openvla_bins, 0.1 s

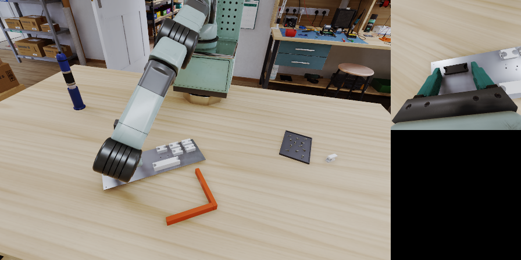R -217 96 615, -29 16 94, 92 -22 32, 69. Camera 1247, 3 -79 -61

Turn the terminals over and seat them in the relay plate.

128 128 128 128 128 128 190
